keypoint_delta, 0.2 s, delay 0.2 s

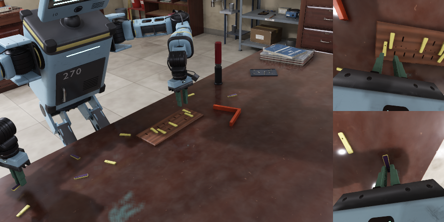R -571 699 839, 0 100 0, -91 0 42, 10. L 19 665 1282, 4 100 -6, -77 -1 -64, 26. Base. Camera 731, -4 48 88, 100 8 0

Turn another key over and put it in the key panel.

R539459514501498523520498517 L467469487506489456522489427 B500500500
